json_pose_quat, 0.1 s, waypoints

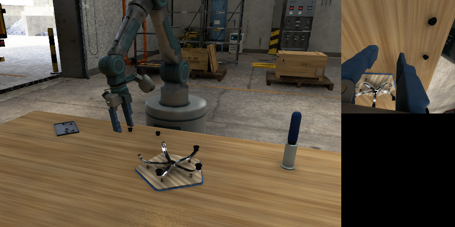R 462 -63 853, -14 16 -98, -90 38 19, 48. Base. Camera 1384 407 1265, -90 -28 -34, -31 95 1
{"arm": {"position": [0.462, -0.063, 0.853], "rotation": [0.013, 0.545, -0.832, -0.108], "gripper": 0.048}, "base": [0.000, 0.000, 0.000]}

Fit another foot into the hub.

{"arm": {"position": [0.400, -0.096, 0.850], "rotation": [0.020, 0.522, -0.850, -0.069], "gripper": 0.049}, "base": [0.000, -0.001, 0.000]}
